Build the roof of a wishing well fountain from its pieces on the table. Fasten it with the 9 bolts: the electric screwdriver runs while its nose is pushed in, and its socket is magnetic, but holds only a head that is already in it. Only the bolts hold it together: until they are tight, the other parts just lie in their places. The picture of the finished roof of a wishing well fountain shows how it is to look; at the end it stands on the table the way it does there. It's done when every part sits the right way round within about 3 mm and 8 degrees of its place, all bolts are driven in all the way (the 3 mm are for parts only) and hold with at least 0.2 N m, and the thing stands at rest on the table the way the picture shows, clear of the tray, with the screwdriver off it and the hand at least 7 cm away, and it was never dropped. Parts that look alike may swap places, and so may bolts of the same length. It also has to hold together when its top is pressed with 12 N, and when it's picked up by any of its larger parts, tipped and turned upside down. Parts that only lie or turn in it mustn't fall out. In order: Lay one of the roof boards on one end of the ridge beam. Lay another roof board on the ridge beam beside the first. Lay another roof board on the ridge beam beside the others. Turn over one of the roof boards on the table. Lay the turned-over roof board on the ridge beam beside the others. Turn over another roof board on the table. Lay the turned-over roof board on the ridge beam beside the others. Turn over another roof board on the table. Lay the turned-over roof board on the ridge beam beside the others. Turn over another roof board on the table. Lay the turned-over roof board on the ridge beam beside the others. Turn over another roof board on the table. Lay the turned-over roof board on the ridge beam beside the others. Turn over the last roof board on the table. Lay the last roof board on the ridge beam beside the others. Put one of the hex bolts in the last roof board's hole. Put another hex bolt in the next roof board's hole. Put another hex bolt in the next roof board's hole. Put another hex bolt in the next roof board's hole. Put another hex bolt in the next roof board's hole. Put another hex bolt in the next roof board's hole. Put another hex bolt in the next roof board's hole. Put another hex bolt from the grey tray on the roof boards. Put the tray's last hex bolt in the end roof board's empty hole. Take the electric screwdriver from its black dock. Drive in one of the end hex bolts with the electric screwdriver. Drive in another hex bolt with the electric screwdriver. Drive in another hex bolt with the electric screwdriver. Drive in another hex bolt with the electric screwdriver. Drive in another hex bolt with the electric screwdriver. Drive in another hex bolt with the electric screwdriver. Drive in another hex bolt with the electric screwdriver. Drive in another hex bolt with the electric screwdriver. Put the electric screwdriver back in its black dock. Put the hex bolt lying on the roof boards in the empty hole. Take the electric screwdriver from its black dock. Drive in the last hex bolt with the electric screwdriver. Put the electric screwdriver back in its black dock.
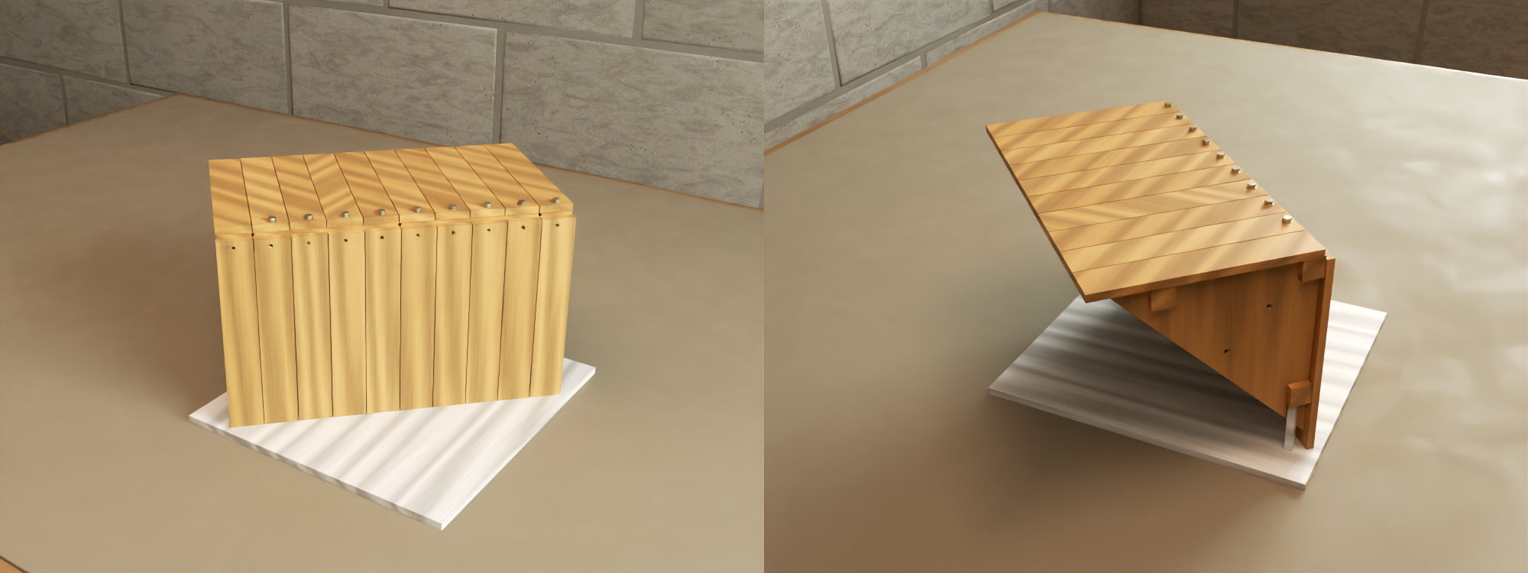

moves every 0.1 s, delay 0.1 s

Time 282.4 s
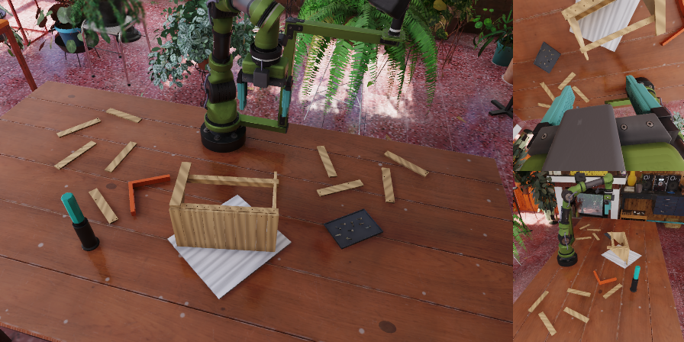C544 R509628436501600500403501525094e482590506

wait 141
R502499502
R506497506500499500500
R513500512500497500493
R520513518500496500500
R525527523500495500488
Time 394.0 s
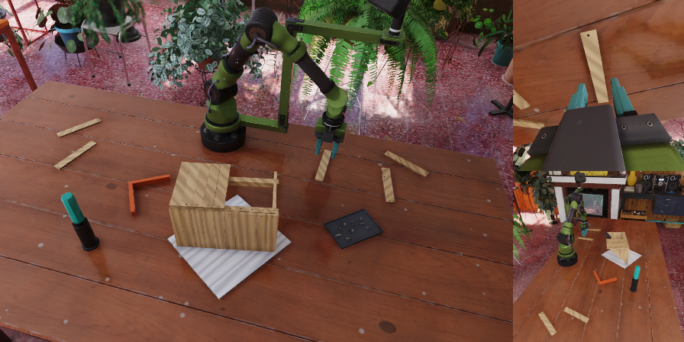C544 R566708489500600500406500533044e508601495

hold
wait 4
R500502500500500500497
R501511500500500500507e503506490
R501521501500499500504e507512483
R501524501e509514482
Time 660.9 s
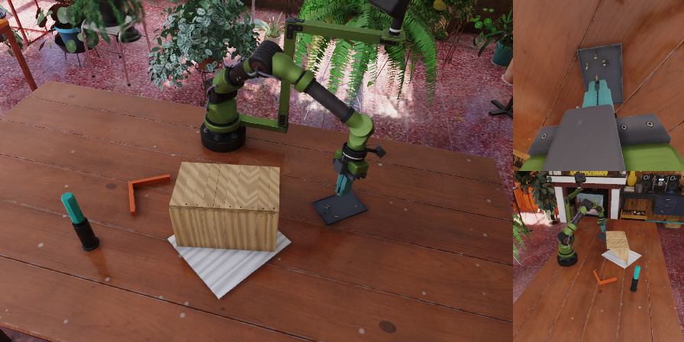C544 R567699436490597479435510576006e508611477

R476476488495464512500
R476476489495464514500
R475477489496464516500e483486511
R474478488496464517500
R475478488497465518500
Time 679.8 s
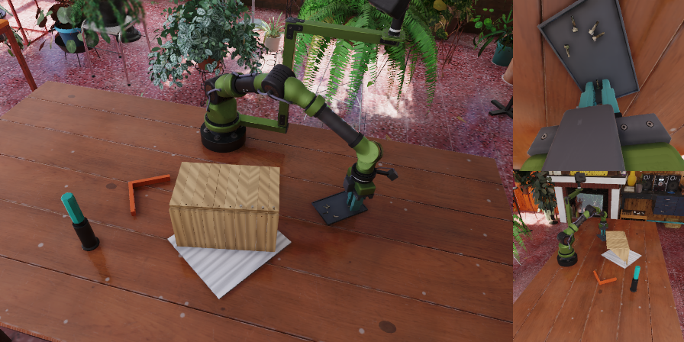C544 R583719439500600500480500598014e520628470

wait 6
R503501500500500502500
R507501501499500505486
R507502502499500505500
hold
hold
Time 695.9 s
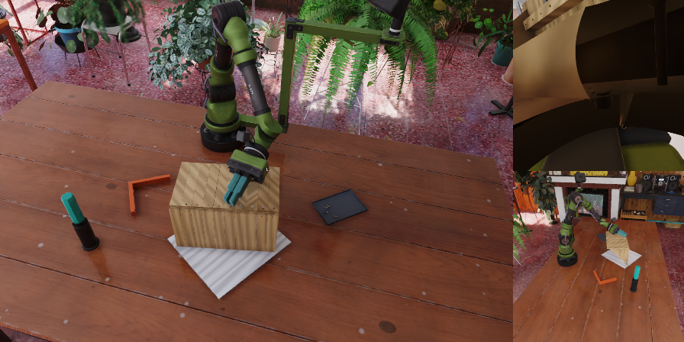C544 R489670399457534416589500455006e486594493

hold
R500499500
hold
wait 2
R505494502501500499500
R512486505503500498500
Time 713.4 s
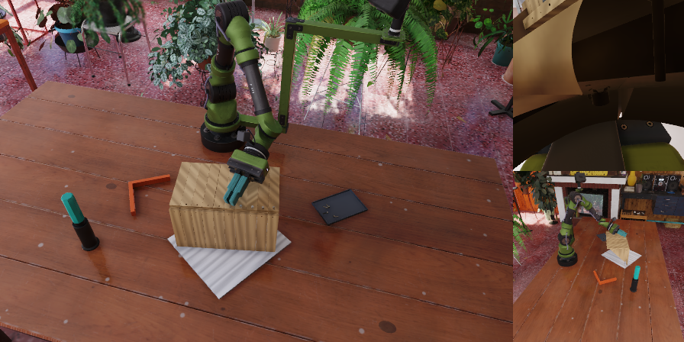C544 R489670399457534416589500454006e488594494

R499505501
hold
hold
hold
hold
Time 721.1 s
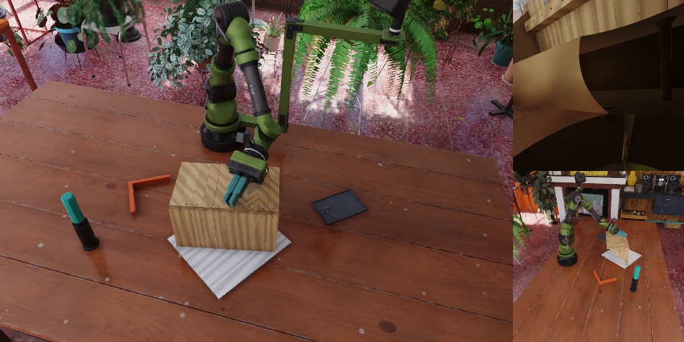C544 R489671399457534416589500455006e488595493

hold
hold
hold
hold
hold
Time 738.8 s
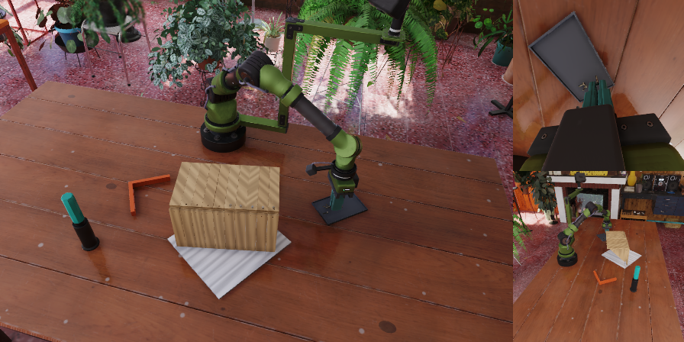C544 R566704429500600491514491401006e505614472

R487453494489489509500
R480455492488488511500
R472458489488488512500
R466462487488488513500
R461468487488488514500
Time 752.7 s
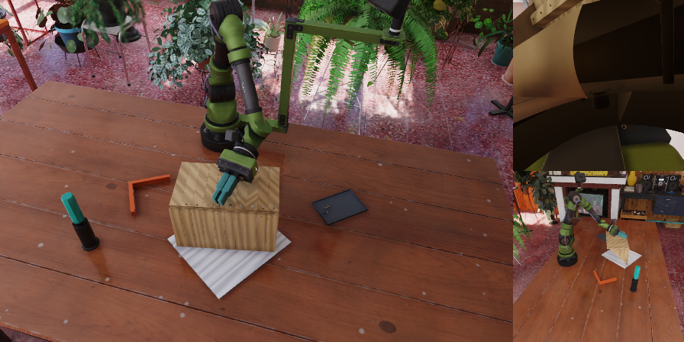C544 R482670399457534416589500454006e484593495

hold
R501502500
R501504500
R501503500
hold
hold
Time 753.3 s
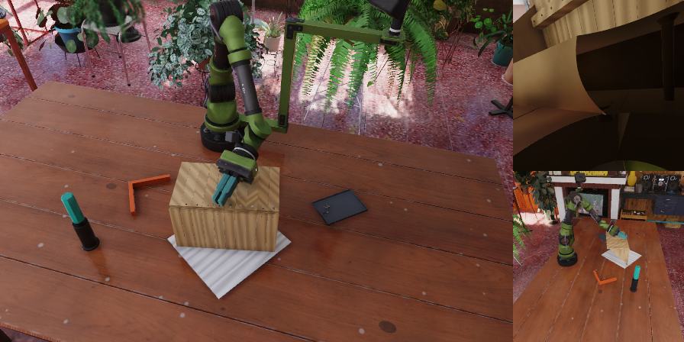C544 R482671399457534416589500454006e485594494

hold
hold
hold
hold
hold
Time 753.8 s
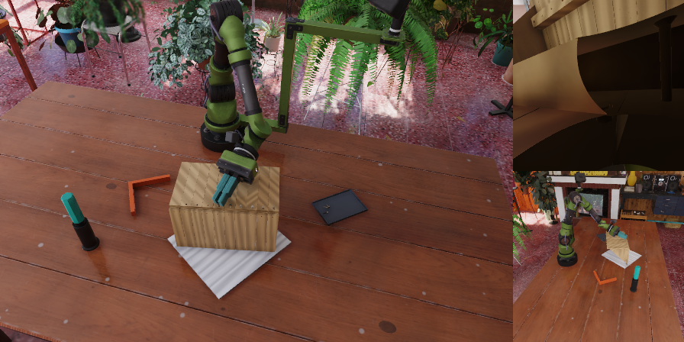C544 R482671399457534416589500454006e485594494

hold
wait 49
R500501500
R500502500500500500514
R500501500500500500505e496500498
hold
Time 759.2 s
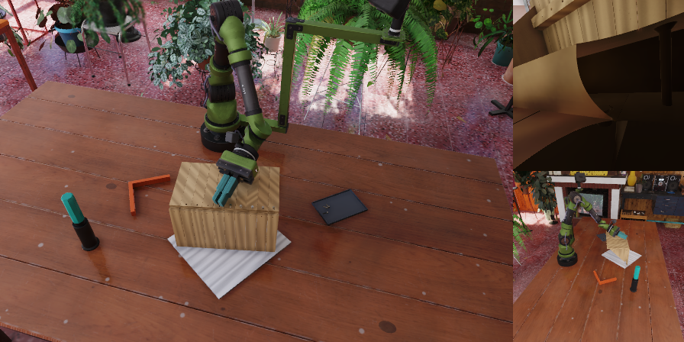C544 R482672399457534416589500454009e484594494

R499500500
hold
hold
R500499500
R504492501499501497500
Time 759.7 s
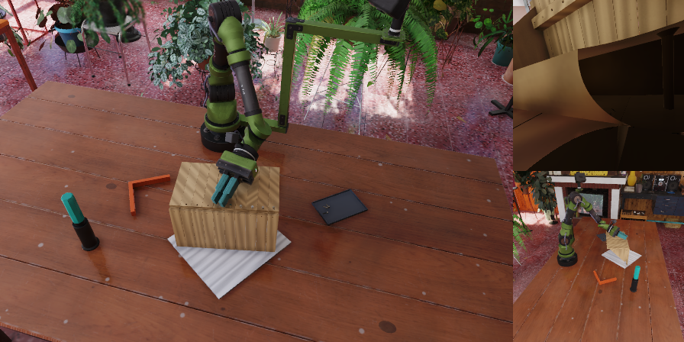C544 R482672399457534416589500454011e484594493

R509484502498503491500
R518483504495508483500
R526487507493512475504
R532491509492515470500
R535494510491517468500
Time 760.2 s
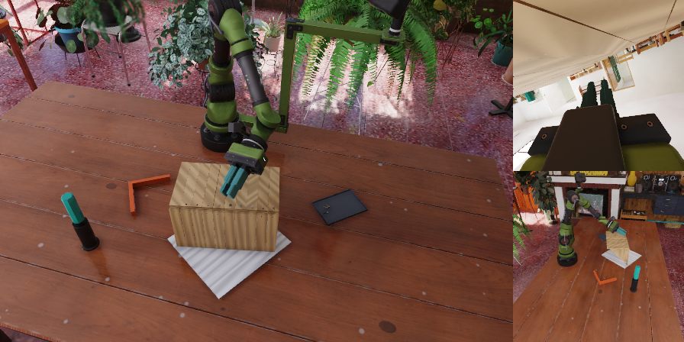C544 R491665402457541420577471444011e484592500

R534496510491518468500
R532497509491519469500
R530499509491520470500
R529501509492521471500
R528502508492522472500
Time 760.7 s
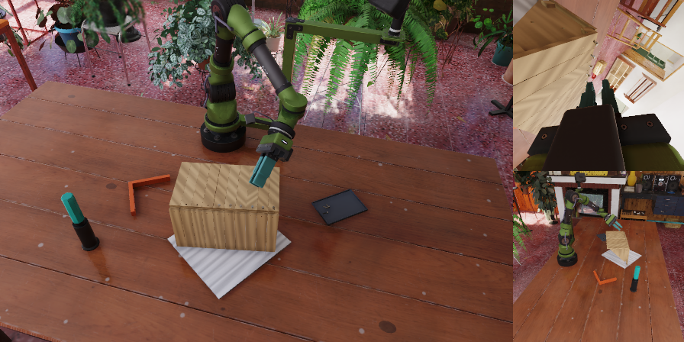C544 R508663409458556428523430432015e487593498

R528503508492523473503
R527504508492524473500
R526505507492525474500
R524507507492526475500
R523509508492527476496
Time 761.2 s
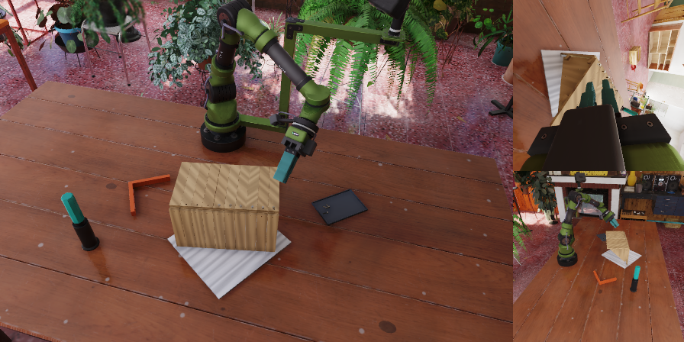C544 R523666414460568439456427447018e492595493

R522509508492528477500
R522509507492529477500
R521510506493529478506
R521511506493530479500
R521512506493531480500
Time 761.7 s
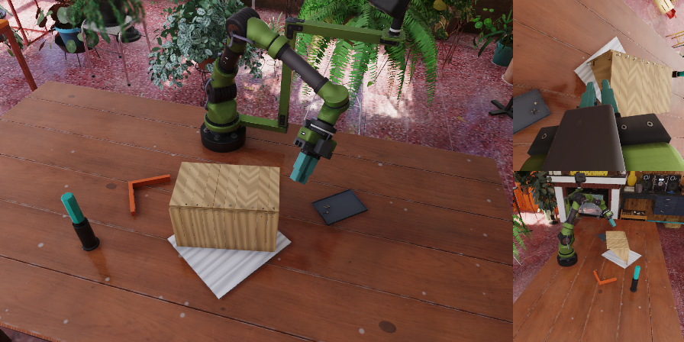C544 R535671418462579452412453492014e498600487

R521513507493531481500
R520516507494532483500
R520519507494533484500
R519524507494532485500
R519529508495531486500
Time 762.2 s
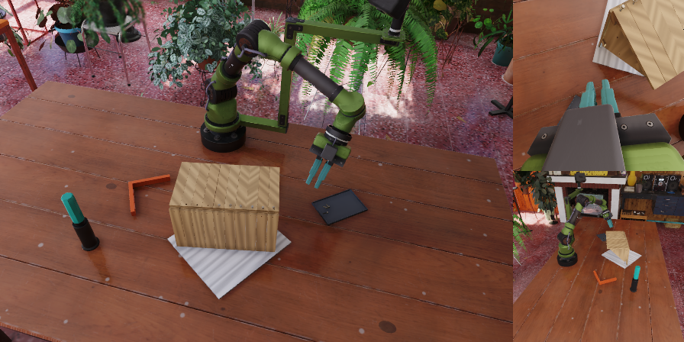C544 R546679423464587466415485551014e505606482

R515533506496526489500e509516485
R511536504497519493500
R507536502498511496500
R504535501499505498500
R501534500
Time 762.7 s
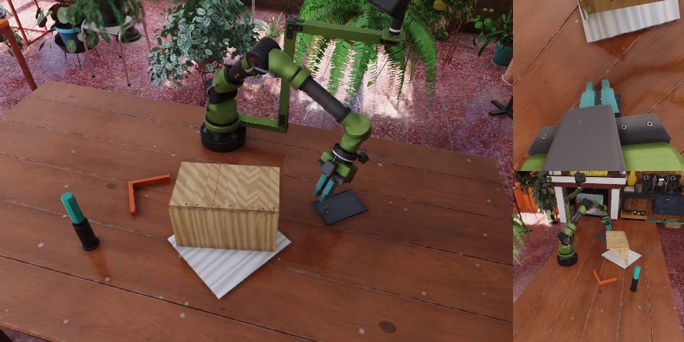C544 R552700426466590475439499579014e511615475

R500533500500500499500
R501527499
R500520499
R500511500
R500504500
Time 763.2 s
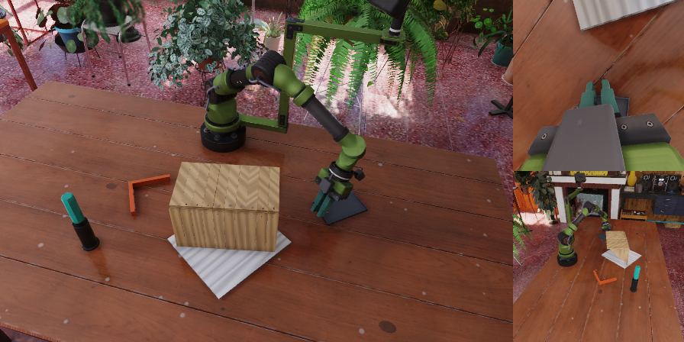C544 R552712425466591475439499579014e513620472

hold
R500500500
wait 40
R501500501
R506502504
R513505508
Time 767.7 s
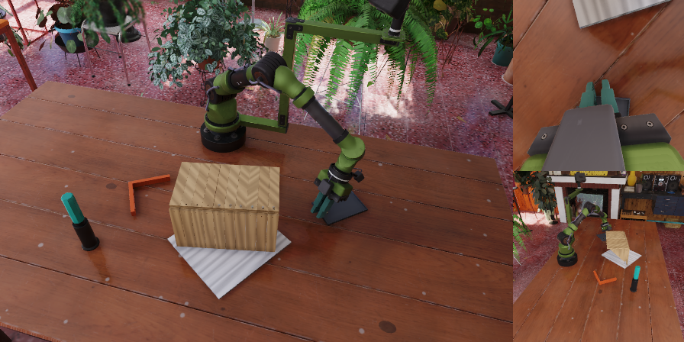C544 R553713426467591475439500579014e514620472

R516507511
R515508511
R510508507
R504509503
R500506500
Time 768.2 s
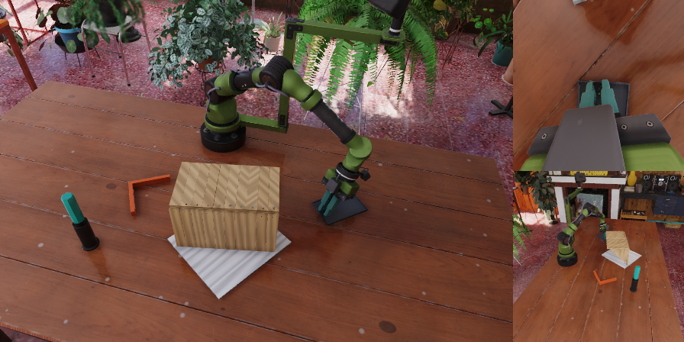C544 R559717431466591475439500579014e519624473

hold
hold
R500501500500500500486
hold
hold
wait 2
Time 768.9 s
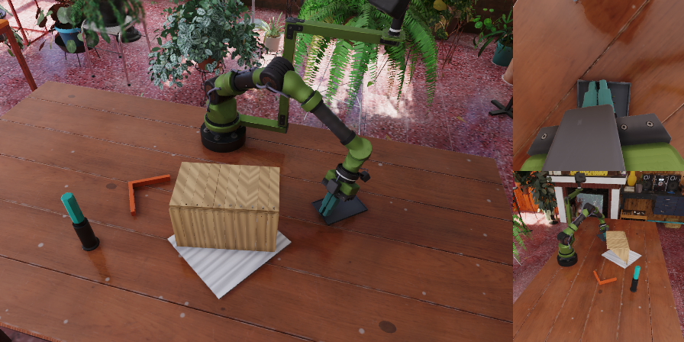C544 R559718431466591474439500579006e519624473

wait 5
R501498497
R503493493
R503495492
R502503495500500500515
R501507498500500500508e500507495
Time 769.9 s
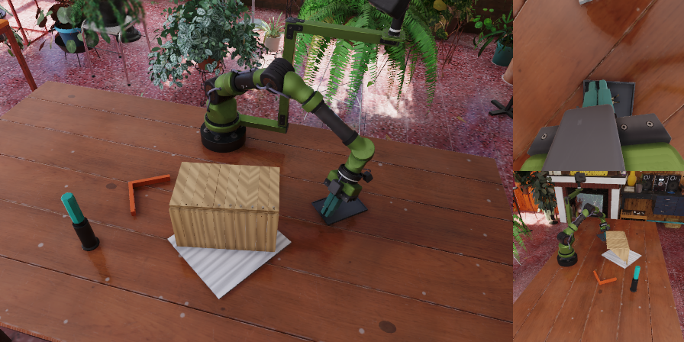C544 R560717428466591475439499579006e520625472

hold
hold
hold
hold
hold
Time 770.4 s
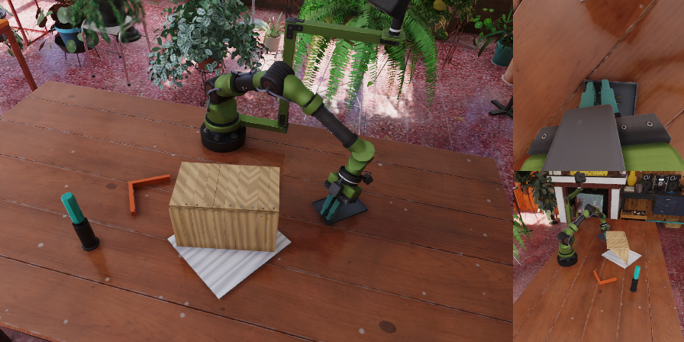C544 R561718428467591475439500579014e519626471

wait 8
R499499499501500499503
R498492498504500495500
R496485498507500490500
R495485497511500484500
R494491496514500480503
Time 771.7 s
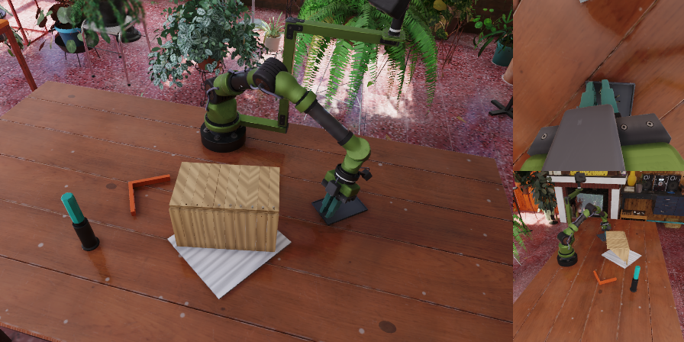C544 R559713427480597485439499579017e510622468

R496500496511500484495
R498506498507500490500
R499506500
hold
hold
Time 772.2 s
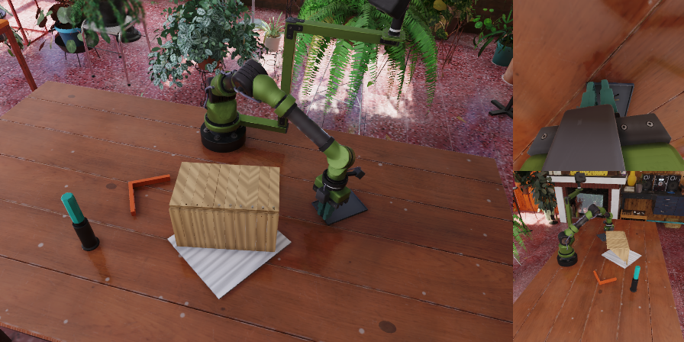C544 R558714426496600497439499579012e501622463

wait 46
R501500501500502500500
R506502503500510500500
R512504506500519500500
R515506508500524500500
R515508508500524499500
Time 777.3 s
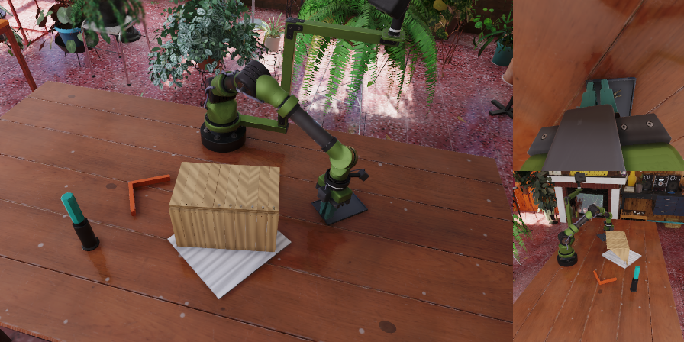C544 R561715428495600498455499589012e505623464

R510510506500517500500
R506510504500509500488
R502506501
hold
hold
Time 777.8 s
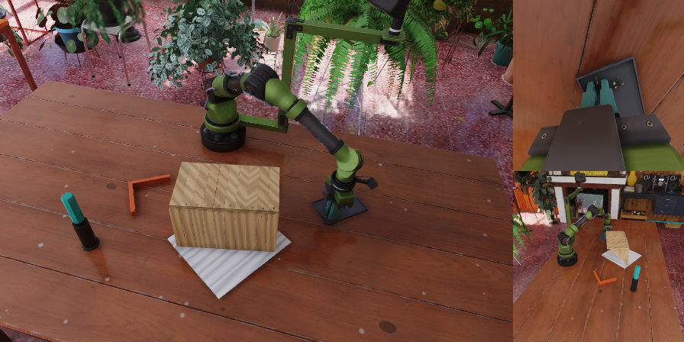C544 R565719430495600499476499597006e508625465

hold
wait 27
R500492500499494501500
R500480499498485503500e498492505
R500465498496476506500
R498454497496470508500
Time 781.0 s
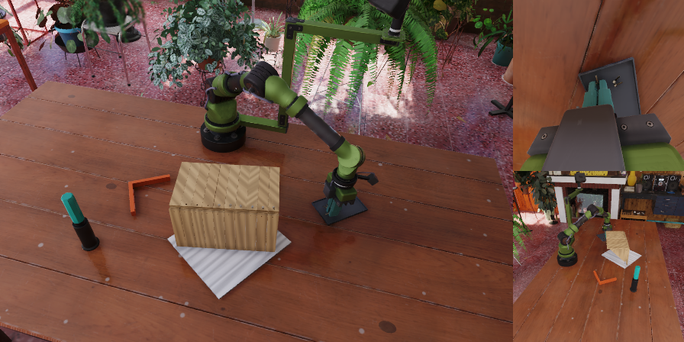C544 R565713430492600496462501592006e508621467

R495450498496466510500
R491451497497465512500
R486456496498464514500
R481461493499464515500
R476466492500464516500
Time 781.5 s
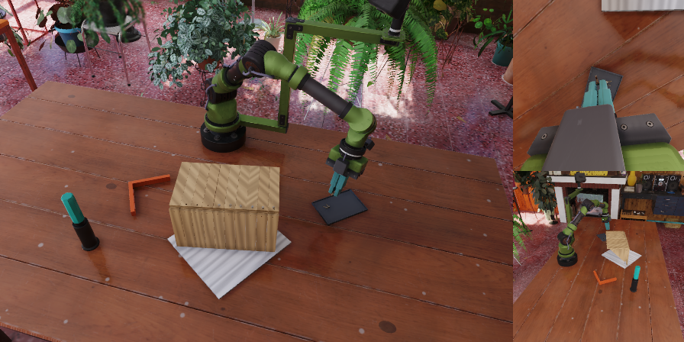C544 R560688428480596480414493550006e506610477

R472470492501465518500
R468474491501466519500e486485511
R465478491502466520500
R463482491504467521500
R462484490505468522500
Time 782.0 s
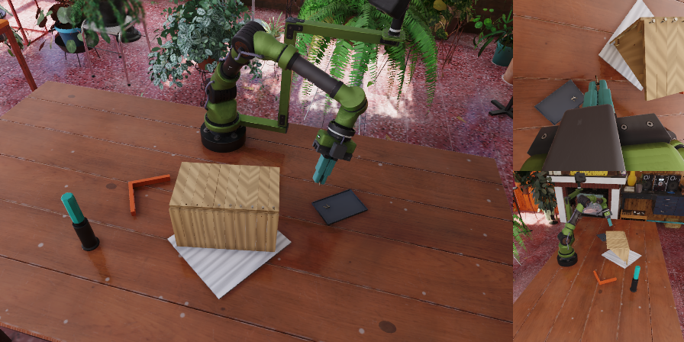C544 R542672422467586461411458483006e498602484

R461487489506469523500
R461489489506470524500
R462489489507471525500
R462490490508472526500
R461492490509473527500
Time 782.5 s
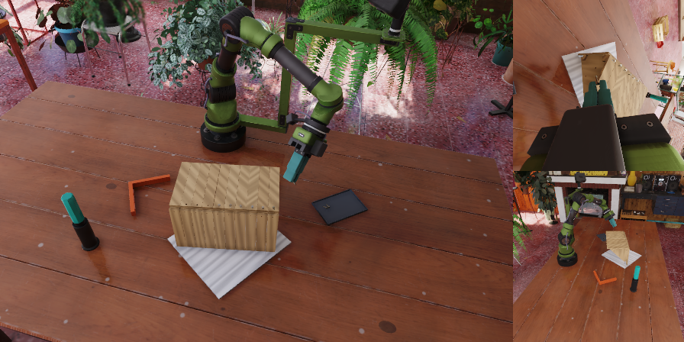C544 R523666415457574449454433442006e490596491

R460495490510474527500
R459497490510476528500
R460497490510477529500
R460499490511478530500
R460501489512479531500
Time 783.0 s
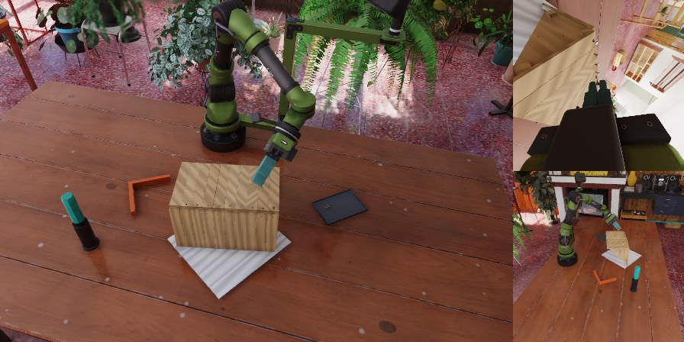C544 R501664408449558437523438425006e485593496

R460502489513481532500
R460502489513483532500
R463504490512485529500
R469505492510488525500
R476506495508492520500
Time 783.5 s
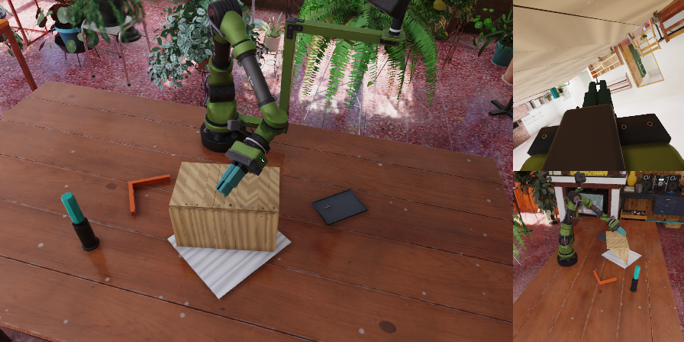C544 R480666401442540429571482432006e483594494

R484508497506495514500
R491509498503497507500
R497510499
R500507500
R501503500500500500500
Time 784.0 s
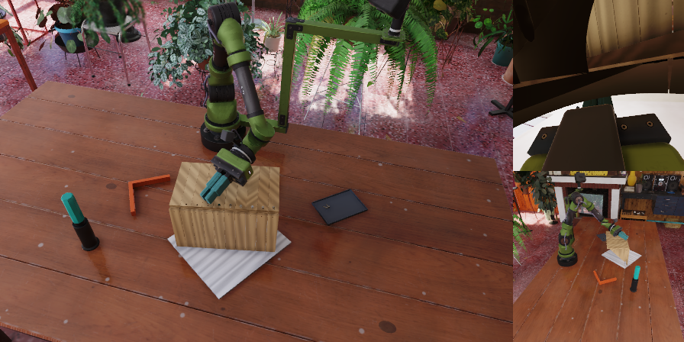C544 R474670400441534427578500437006e484595490

R500500500
hold
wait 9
R500501501
hold
R501500500
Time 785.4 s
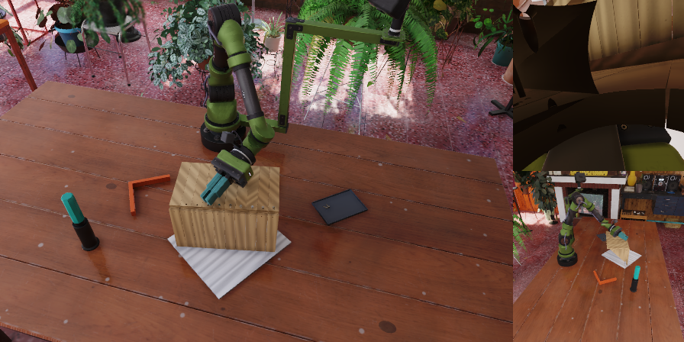C544 R474671400441534427578500437006e484595490

hold
hold
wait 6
R500501500
R500503500
R499504500
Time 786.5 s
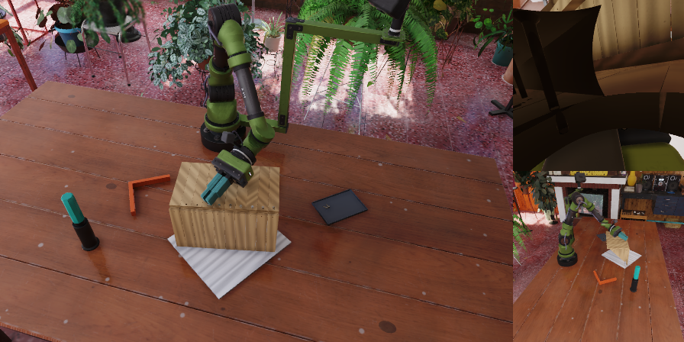C544 R475671400441534427578500437006e484595490

hold
R500501500
hold
hold
hold
hold
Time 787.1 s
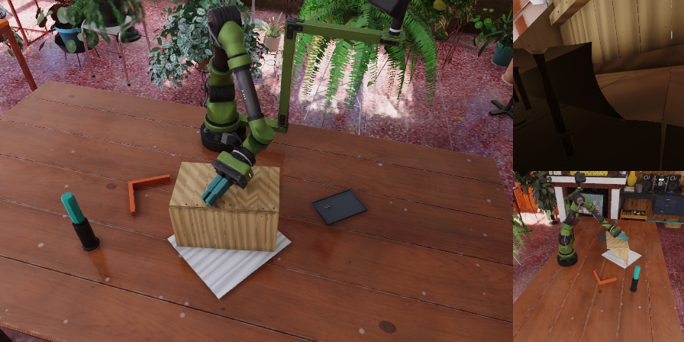C544 R475672400441534427578500437006e484596489

hold
hold
hold
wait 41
R500501500
R500501500500500500515
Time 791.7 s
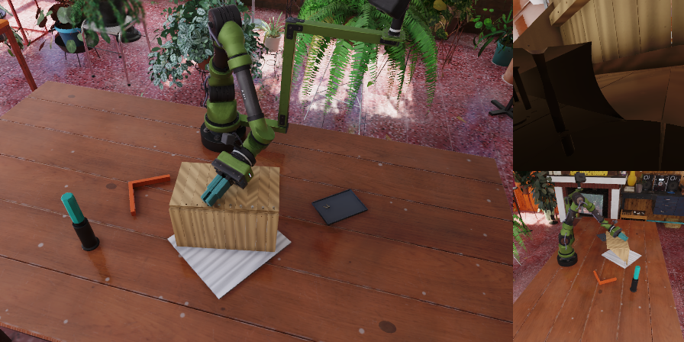C544 R475672400441534427578500437006e484596489

R500501500500500500505
hold
hold
R502495501501500500500
R508487504504499500500
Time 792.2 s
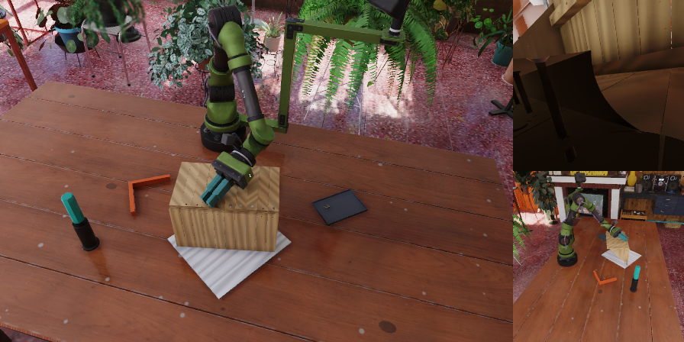C544 R475671400441535427578501437011e484596490

R519482509508497500500
R533485515514496500500
R543490518518495500500
R548494519520493499500
R550496520521492498500
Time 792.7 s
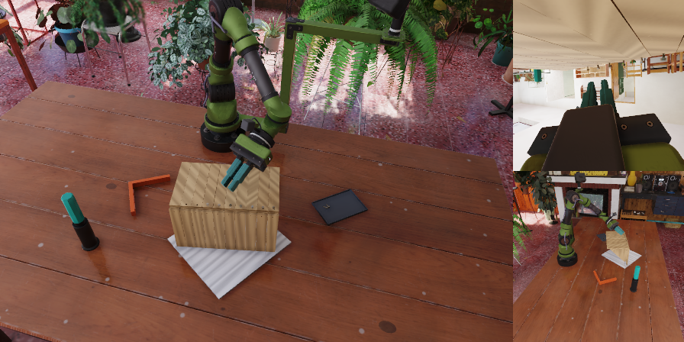C544 R495664410448555435584518448011e484592499

R550499522522491498500
R551502523523489498500
R552505524523487497500
R552509524524485496500
R551513524525483495500e504506484
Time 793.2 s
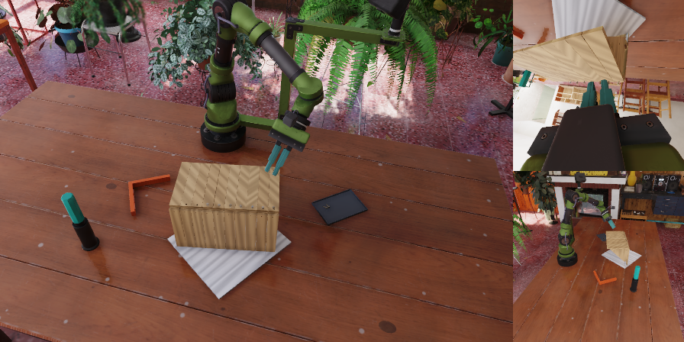C544 R520666423462579452592531477011e488593498

R551516523525482494500
R550519523524481492500
R549522522523480490500
R545525520521480490500
R540528518518482490500
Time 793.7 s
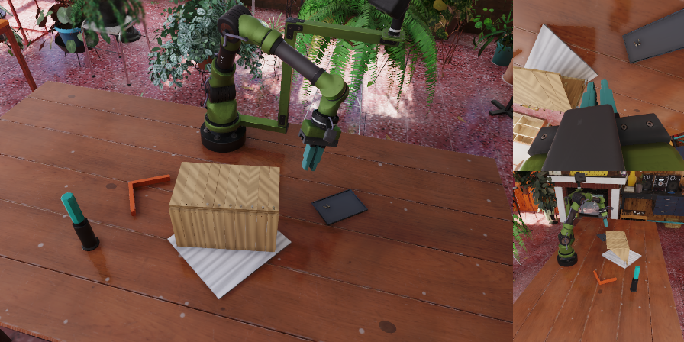C544 R547677437485597483595519524011e492599486

R535531515514485490500
R527535512510488492500
R518537509507491494500
R512538506505494496500
R506536502
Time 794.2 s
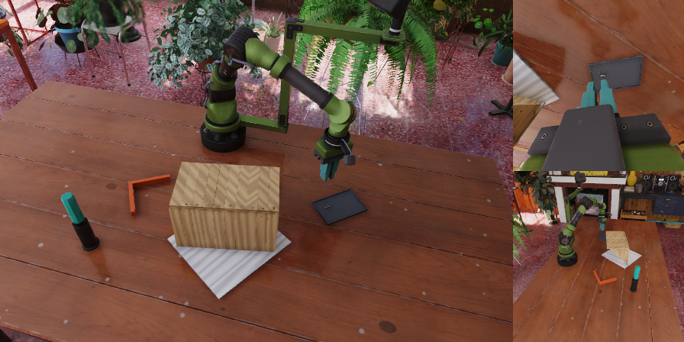C544 R560695444499600500589501545011e496608474

R503534501500499499500
R501534500
R500531500500500499500
R499525500
R499517500
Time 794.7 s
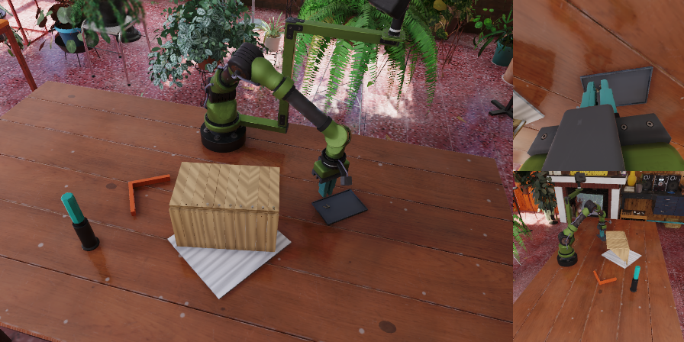C544 R560713444500600501589500545011e499614469

R500508500
hold
hold
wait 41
R502501496
R505503489
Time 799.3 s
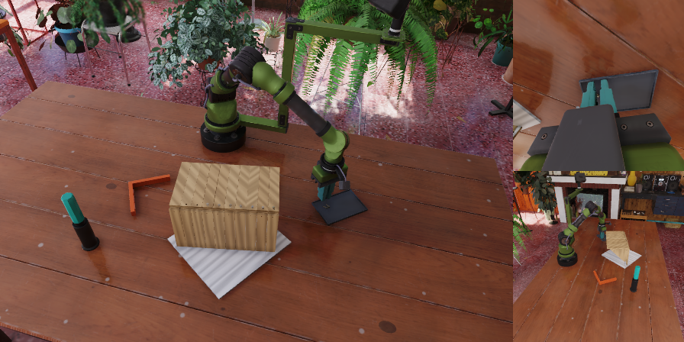C544 R561714443500600501589500546011e499616468

R508506484
R509508481
R507509485
R504509492500499500500
R501507497
